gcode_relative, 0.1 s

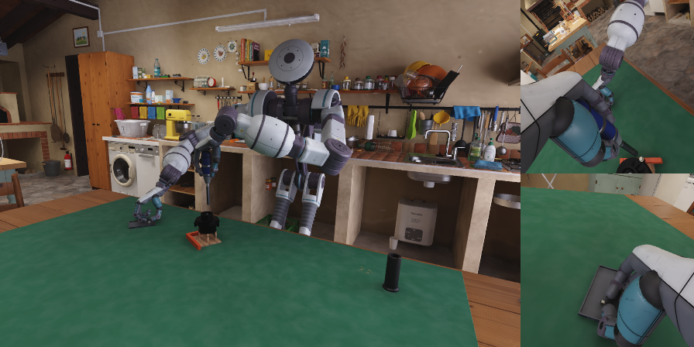R 753 -413 5, 22 27 -94, 77 -63 0, 2, tips 24 42 133, 27 75 135, 9 55 93. L 712 -96 274, -2 -4 -100, 10 99 -4, 27, tips 21 -33 153, 33 -80 154, 9 -81 154. Base. Camera 1669 665 531, -86 -46 -21, -48 88 2

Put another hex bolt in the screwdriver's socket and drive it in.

T1 G91 G1 X0.3 Y0.0 Z-0.8 A0.0 B0.0 C0.0 S1.5
T2 G91 G1 X0.0 Y0.0 Z0.0 A0.0 B0.0 C0.0 S11.7
